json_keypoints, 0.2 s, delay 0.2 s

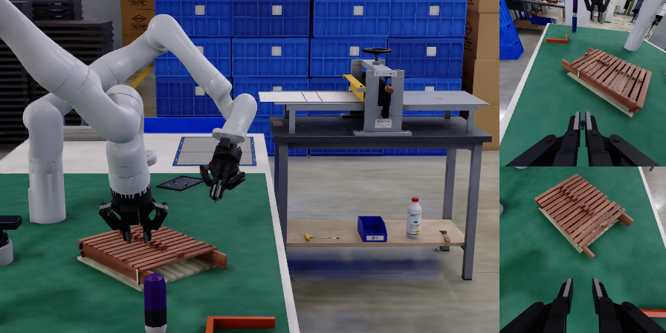R 389 -287 171, 0 50 -86, 100 0 0, 28. L 537 203 117, -21 -80 -56, -98 17 12, 6. Camera 585 -1731 669, 2 97 -24, 100 -2 0
{"right": {"points": [389.5, -347.9, 275.1, 365.3, -287.5, 171.4, 413.5, -287.5, 171.4]}, "left": {"points": [562.2, 299.4, 184.2, 524.2, 205.5, 118.5, 549.8, 201.1, 115.3]}}

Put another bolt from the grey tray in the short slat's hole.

{"right": {"points": [389.4, -348.1, 275.1, 365.3, -287.7, 171.4, 413.4, -287.7, 171.4]}, "left": {"points": [552.2, 214.3, 146.3, 505.8, 110.5, 106.1, 529.9, 103.5, 104.1]}}
